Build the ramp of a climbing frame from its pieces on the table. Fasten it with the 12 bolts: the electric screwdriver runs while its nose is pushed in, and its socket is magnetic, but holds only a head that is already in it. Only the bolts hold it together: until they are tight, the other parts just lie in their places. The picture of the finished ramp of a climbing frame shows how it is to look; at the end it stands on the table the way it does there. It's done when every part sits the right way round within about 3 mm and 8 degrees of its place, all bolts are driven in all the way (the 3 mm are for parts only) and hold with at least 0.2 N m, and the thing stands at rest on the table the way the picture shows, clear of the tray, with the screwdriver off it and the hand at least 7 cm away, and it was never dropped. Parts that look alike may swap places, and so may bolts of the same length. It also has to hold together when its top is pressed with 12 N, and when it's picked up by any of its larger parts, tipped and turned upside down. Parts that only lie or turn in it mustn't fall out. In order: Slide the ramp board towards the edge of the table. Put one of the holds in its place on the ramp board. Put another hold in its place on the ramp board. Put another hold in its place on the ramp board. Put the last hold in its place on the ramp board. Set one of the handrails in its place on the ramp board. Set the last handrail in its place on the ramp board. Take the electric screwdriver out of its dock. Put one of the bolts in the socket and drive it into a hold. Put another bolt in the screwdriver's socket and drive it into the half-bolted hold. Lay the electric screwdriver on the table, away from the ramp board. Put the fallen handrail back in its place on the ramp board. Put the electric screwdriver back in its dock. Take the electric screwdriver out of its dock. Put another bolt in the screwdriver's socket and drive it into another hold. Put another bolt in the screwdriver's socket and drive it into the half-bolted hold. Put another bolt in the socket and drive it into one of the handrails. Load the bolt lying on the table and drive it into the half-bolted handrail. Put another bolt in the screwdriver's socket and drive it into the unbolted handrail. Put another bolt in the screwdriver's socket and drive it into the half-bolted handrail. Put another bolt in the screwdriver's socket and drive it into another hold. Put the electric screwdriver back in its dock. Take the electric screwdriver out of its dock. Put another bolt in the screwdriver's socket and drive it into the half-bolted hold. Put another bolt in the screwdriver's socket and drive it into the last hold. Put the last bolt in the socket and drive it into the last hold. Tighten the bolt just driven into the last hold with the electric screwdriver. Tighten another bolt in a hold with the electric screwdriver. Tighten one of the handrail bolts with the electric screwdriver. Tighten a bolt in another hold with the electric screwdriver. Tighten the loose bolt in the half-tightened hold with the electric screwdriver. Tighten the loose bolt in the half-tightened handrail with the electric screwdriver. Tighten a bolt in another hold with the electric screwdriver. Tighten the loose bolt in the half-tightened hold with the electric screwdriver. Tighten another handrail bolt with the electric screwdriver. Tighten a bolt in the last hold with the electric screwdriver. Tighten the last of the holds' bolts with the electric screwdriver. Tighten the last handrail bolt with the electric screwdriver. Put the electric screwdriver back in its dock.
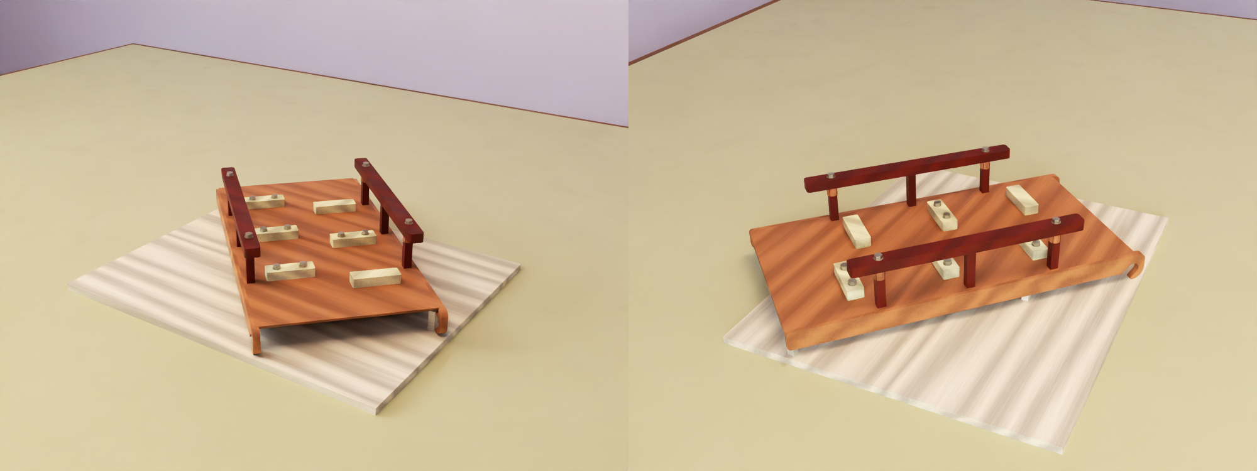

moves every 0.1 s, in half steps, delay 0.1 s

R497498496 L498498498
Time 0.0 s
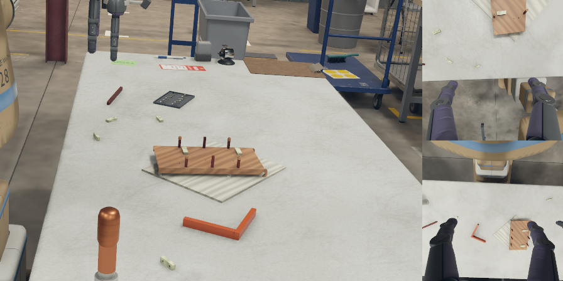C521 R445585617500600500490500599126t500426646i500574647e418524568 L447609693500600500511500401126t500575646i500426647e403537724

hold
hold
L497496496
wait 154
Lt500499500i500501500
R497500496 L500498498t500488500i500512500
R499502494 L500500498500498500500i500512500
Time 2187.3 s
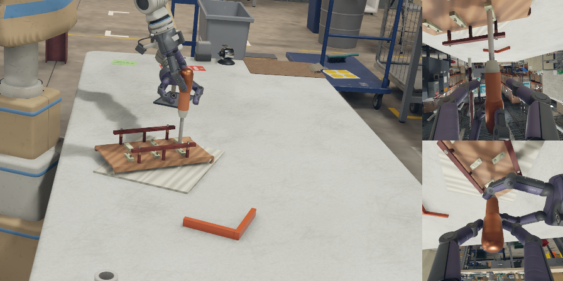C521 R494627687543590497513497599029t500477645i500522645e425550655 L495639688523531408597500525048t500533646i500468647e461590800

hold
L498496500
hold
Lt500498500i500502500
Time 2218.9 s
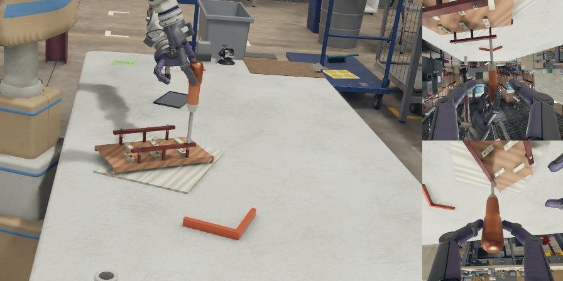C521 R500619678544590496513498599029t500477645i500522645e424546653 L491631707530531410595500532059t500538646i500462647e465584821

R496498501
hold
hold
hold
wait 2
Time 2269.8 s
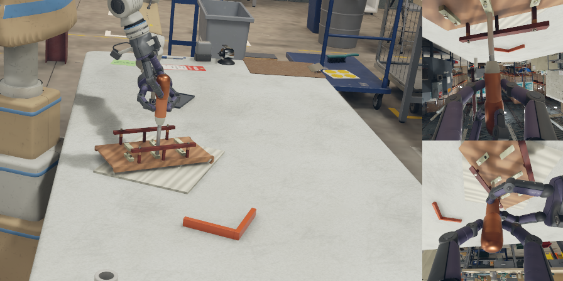C521 R480628673544590495514499599029t500477645i500522645e416541642 L481640674521531407597500522023t500521645i500481645e456593789

hold
L498498502
R496496503 L498494502
R496492503 L499490504
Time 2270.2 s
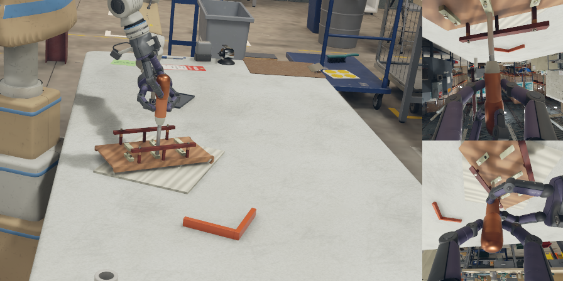C521 R480628673544590495514499599029t500477645i500522645e416541642 L481640674521531407597500522023t500521645i500481645e456593789

L499490504
R496496503 Lt500483494i500526489
R496496503 Lt500494498i500509497
Lt500501500i500499500
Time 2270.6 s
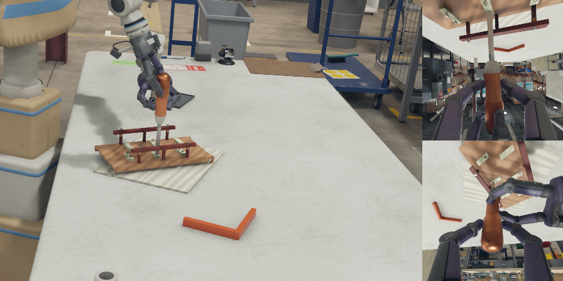C521 R480627673544590495514499599029t500477645i500522645e416540642 L480639675521531407597500522023t500521645i500481645e456592790

L500496502t500503500i500497500
Lt500505500i500496500
Lt500509500i500492500
Lt500506501i500491500
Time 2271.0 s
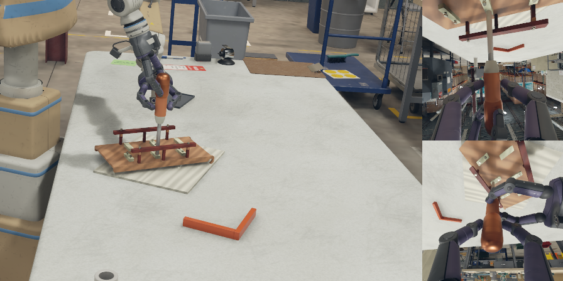C521 R480627673544590495514499599029t500477645i500522645e416540642 L481639675521531407597500523030t500524645i500477646e456592790

Li500494501
Lt500506501i500493501
Lt500507500i500494500
Li500496500
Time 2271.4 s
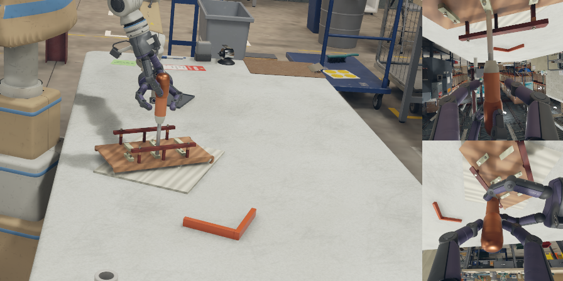C521 R480627673544590495514499599029t500477645i500522645e416540642 L481639674522531407597500523046t500531646i500468647e456592789

hold
L497496505t500503500i500497500
L496496509t500502500
L493496518
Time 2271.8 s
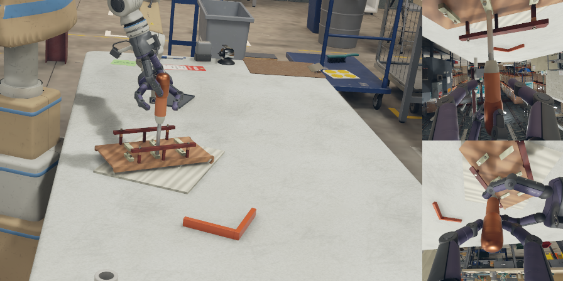C521 R480627673544590495514499599029t500477645i500522645e416540642 L481639675521531407597500522056t500537646i500464647e456592790

L489498537
L485500558
L482500568
L484498566
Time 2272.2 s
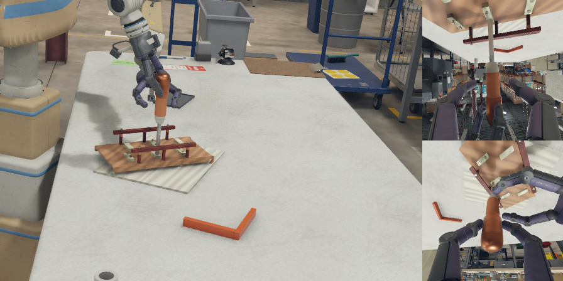C521 R480627673544590495514499599029t500477645i500522645e416540642 L479640681522531408597500523060t500538646i500462647e459592797

L489496547
L493496528
hold
hold
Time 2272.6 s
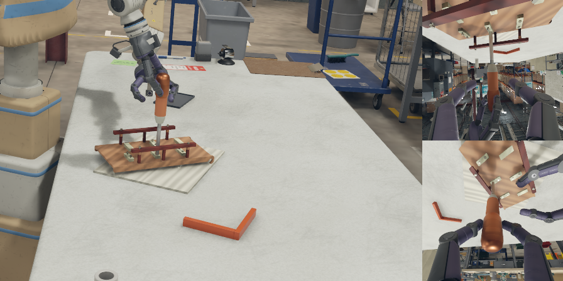C521 R480627673544590495514499599029t500477645i500522645e416540642 L477640691522531408597500523060t500538646i500462647e461592806

hold
hold
hold
hold
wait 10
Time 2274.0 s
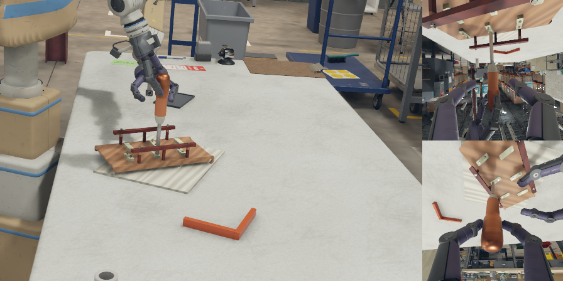C521 R480627673544590495514499599029t500477645i500522645e416540642 L477640691521531407597500523060t500538646i500462647e461592807

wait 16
R498490502
R497468505
R497446505
R497454505e493474503 L496496503
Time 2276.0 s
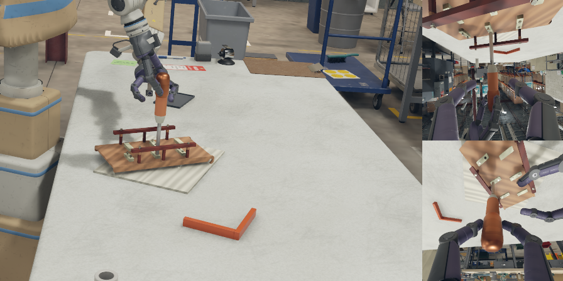C521 R480627673543590495514499599029t500477645i500522645e416539642 L477640691521531407597500523060t500538646i500462647e461592807

hold
hold
hold
hold
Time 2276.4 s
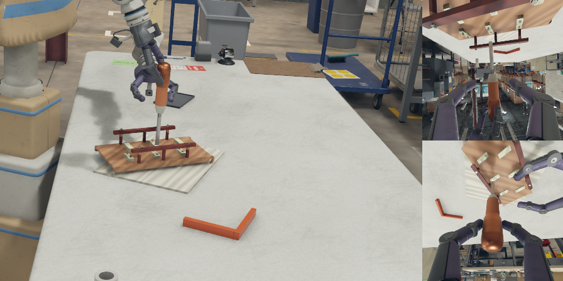C521 R480620674544590495514499599029t500477645i500522645e415536642 L477640691521531407597500523060t500538646i500462647e461592807

hold
hold
hold
hold
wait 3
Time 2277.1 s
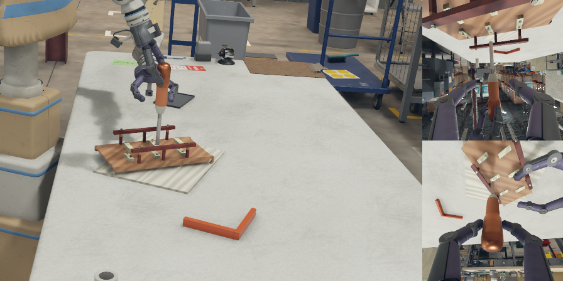C521 R480620674544590495514499599029t500477645i500522645e415536642 L477640691521531407597500523060t500538646i500462647e461592807

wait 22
R496496503 L499496504
R495496505 L498496509
R492498512 L494494522500502500500e507492513
R488502523 L486494545
R485504527 L482494565500504500500
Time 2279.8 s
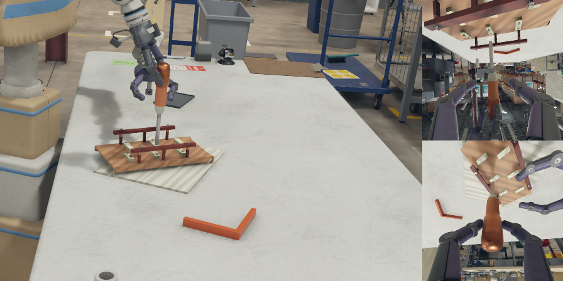C521 R479621675544590495514499599029t500477645i500522645e415536642 L476639694521531407598500522060t500538646i500462647e462591808

R488502523 L480494575
L484494566498504500500
R495498505 L489496541
L493498518
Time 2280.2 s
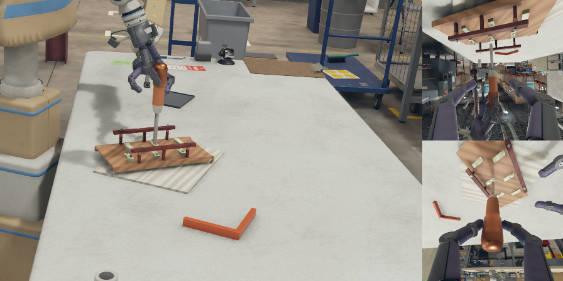C521 R478622679544590495514499599029t500477645i500522645e416536644 L473639708519531407598500520060t500538646i500462647e463589821

L495498505
hold
R498494500
hold
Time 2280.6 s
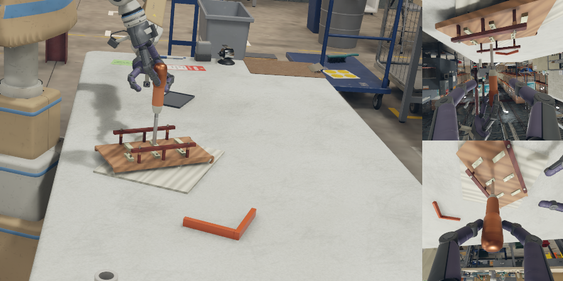C521 R478622679544590495514499599029t500477645i500522645e416536644 L472639709519531407598500520060t500538646i500462647e463589824

hold
hold
hold
hold
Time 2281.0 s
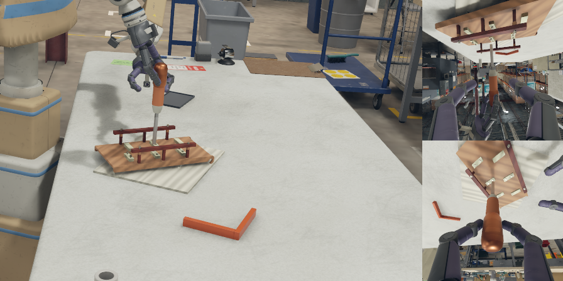C521 R478622679544590495514499599029t500477645i500522645e416536644 L472639709518531407598500520060t500538646i500462647e463589824

hold
hold
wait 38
R497496505498500500500
R498496511492500501500
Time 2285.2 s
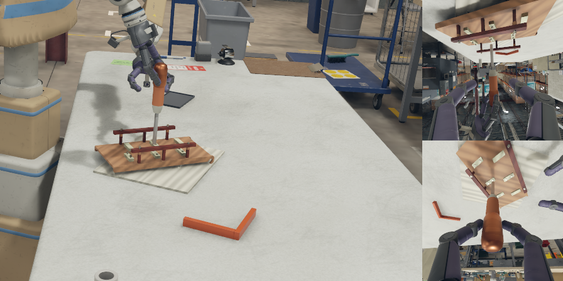C521 R478622679544590495514499599029t500477645i500522645e416536644 L472639709518531407598500520060t500538646i500462647e463589823

R501498524484500501500 L498496502
R503500538476500503500
R505504548472500503500
R503506550470500504500
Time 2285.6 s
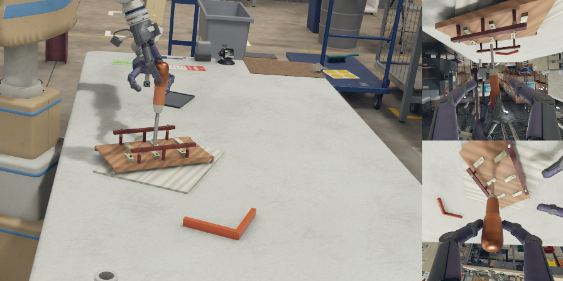C521 R478623684542589484514511598029t500477645i500522645e421535654 L472638709519531407598500520060t500538646i500462647e463589824

R501506549470500502500e527508619
R500506543472500501500 Le503492493
R499504527482500501500
R498502513492500501500
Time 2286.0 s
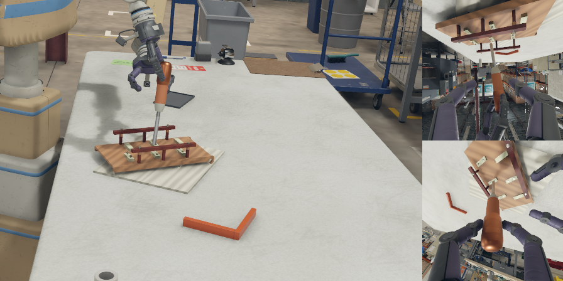C521 R480625693540585467513531594029t500477645i500522645e427537677 L472638709518531407598501519060t500538646i500462647e463589823

hold
R498496498498500498500
hold
hold
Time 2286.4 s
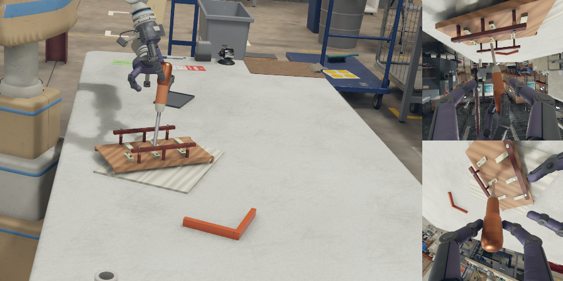C521 R480625693540585464513533593029t500477645i500522645e428538681 L472639709518531407598500520060t500538646i500462647e463588823

hold
hold
hold
hold
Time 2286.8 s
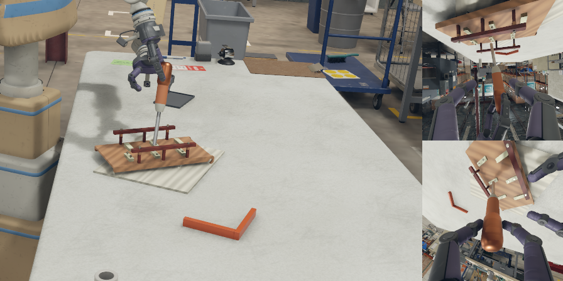C521 R480625693540585464513533593029t500477645i500522645e428538682 L473638709518531407598500520060t500538646i500462647e463588823

hold
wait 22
R496500499
R496506499i500468486
R496510499502500500500
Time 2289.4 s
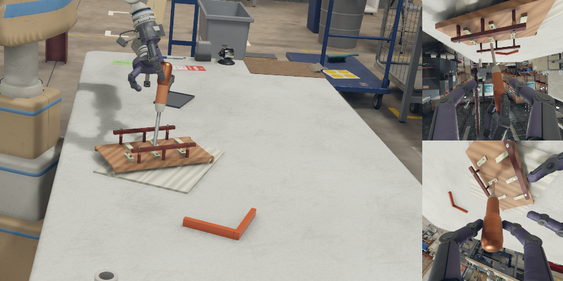C521 R480625693540585464513533593029t500477645i500522645e428538682 L473638709518531407598500520060t500538646i500462647e463588823

R496510499
R498506498i500468485
R498502498
R498502498
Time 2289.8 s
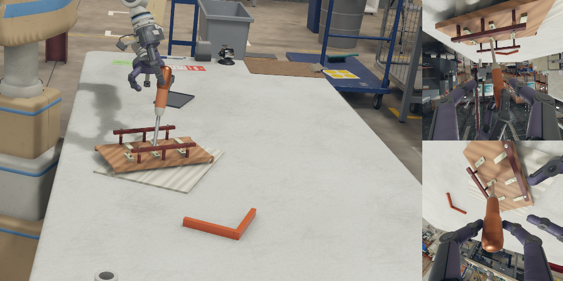C521 R480628693540585465513532594029t500477645i500523646e428540681 L473638709518531407598500520060t500538646i500462647e463588823

R497500493504500499500 L498498498
R494496479512500498500
R493492465520500498500
R491490455526500497500i500467485
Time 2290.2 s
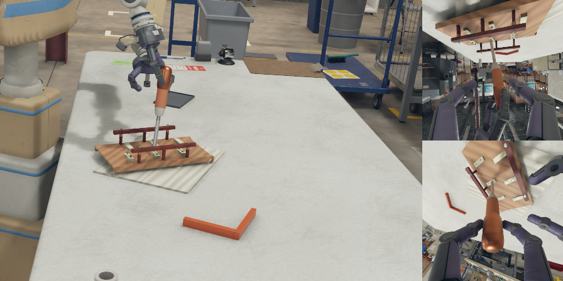C521 R480628693540585466513531594029t500477645i500523646e428539678 L473638709518531407598500520060t500538646i500462647e463588823

R491490451530500496500
R491492451530500496500
R491494453528500497500
R491496463522500498500
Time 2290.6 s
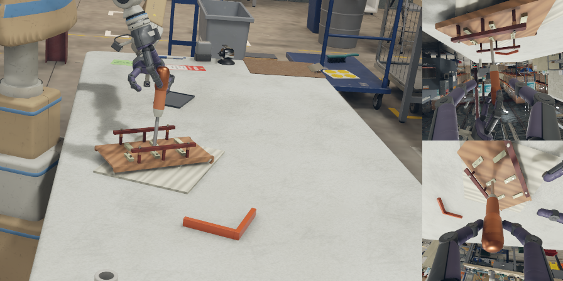C521 R479626684543589484514511598029t500477645i500523646e423537656 L473639709519531407598500520060t500538646i500462647e463588823

R493500475516500499500
R496506489
R497508496
R498508500
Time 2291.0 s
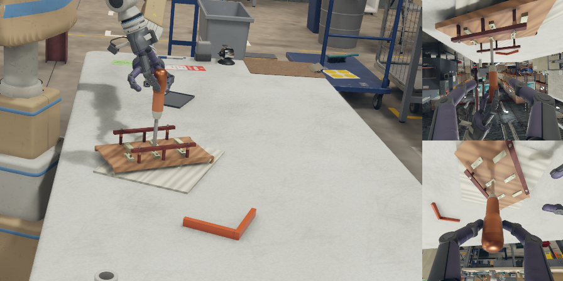C521 R478626678544590495514499599029t500477645i500523646e417539644 L472638709518531407598500520060t500538646i500462647e463588823

R496508501
hold
R496504499
hold
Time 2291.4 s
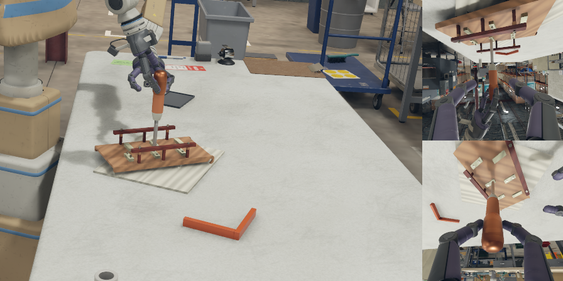C521 R478627678544590495514499599029t500477645i500523645e418539644 L472639709518531407598500520060t500538646i500462647e463588823

R496502499
R496496499
R498492500
R498494500
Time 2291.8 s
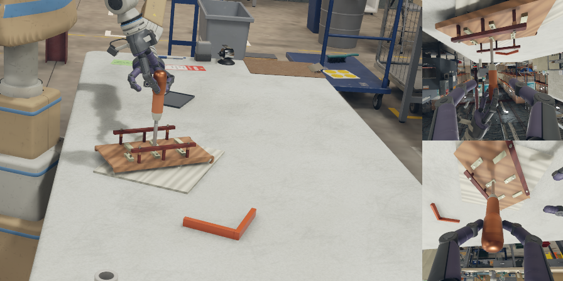C521 R478627678544590495514499599029t500477645i500523645e417539644 L472639709518531407598500520060t500538646i500462647e463588823

hold
hold
hold
hold
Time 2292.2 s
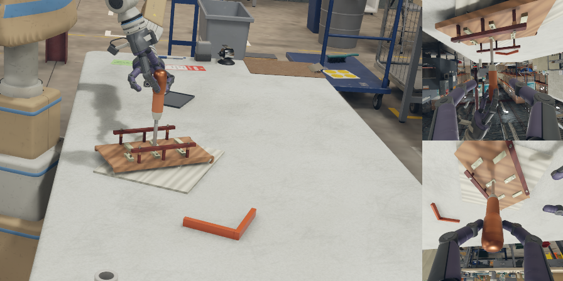C521 R478626678544590495514499599029t500477645i500523646e417539644 L472639709518531407598500520060t500538646i500462647e463588823

hold
hold
hold
hold
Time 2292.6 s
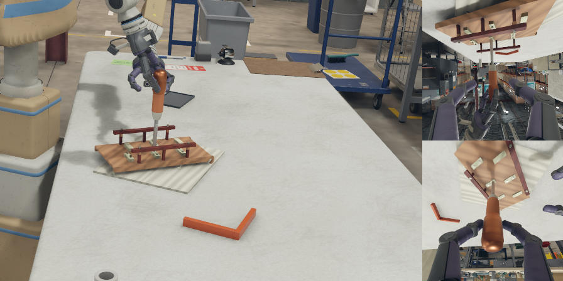C521 R478626678544590495514499599029t500477645i500523646e417539644 L472638709518531407598500520060t500538646i500462647e463588823

hold
hold
hold
hold
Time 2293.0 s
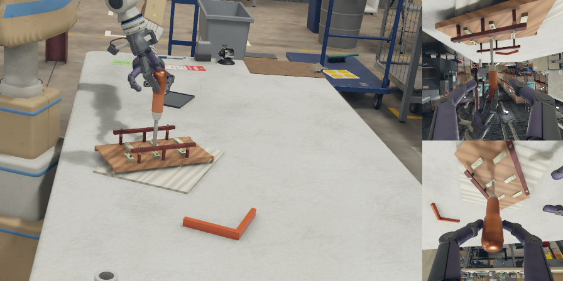C521 R478626678544590495514499599029t500477645i500523646e417539644 L472638709518531407598500520060t500538646i500462647e463588823

hold
hold
hold
hold
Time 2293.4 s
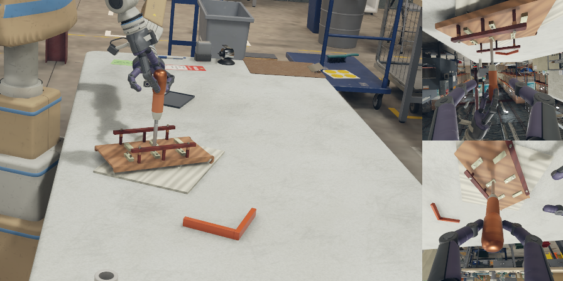C521 R478626678544590495514499599029t500477645i500523646e417539644 L472639709518531407598500520060t500538646i500462647e463588823

hold
hold
hold
hold
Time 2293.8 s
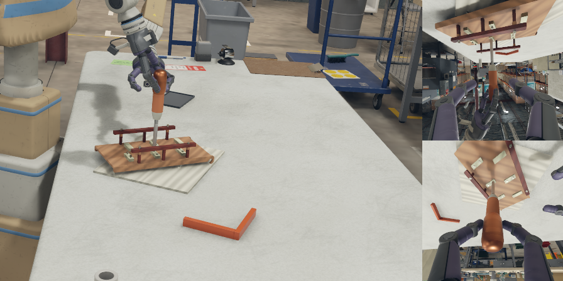C521 R478626678544590495514499599029t500477645i500523646e417539644 L472639709518531407598500520060t500538646i500462647e463588823

hold
hold
hold
hold
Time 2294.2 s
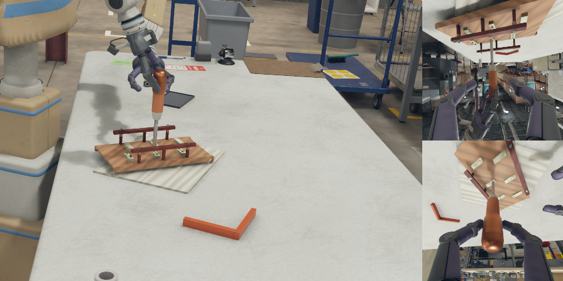C521 R478626678544590495514499599029t500477645i500523646e417539644 L472639709518531407598500520060t500538646i500462647e463588823

hold
Rt500522491
hold
hold
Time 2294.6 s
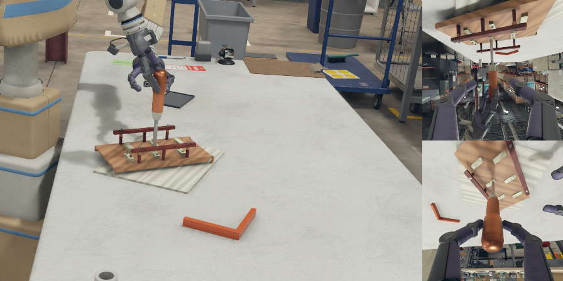C521 R478626678544590495514499599029t500477645i500523646e417539644 L472639709518531407598500520060t500538646i500462647e463588823

hold
hold
hold
hold
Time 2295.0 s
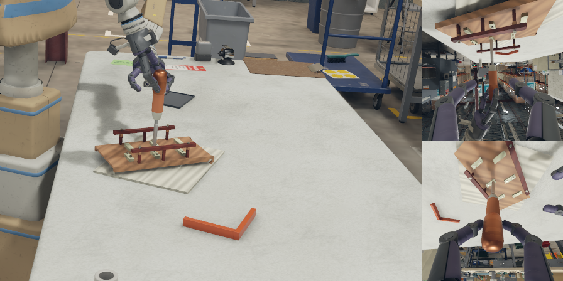C521 R478626678544590495514499599029t500477645i500523646e417539644 L472639709518531407598500520060t500538646i500462647e463588823

Ri500467484
hold
hold
hold
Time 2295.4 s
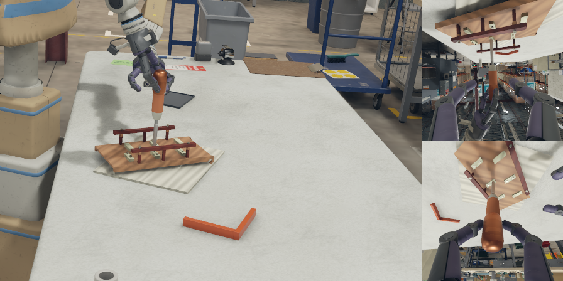C521 R478626678544590495514499599029t500477645i500523646e417539644 L472639709518531407598500520060t500538646i500462647e463588823

Lt500499500i500501500
L499498496t500497500i500505500
L500498490t500490499i500515498
L505496471t500482497i500525494
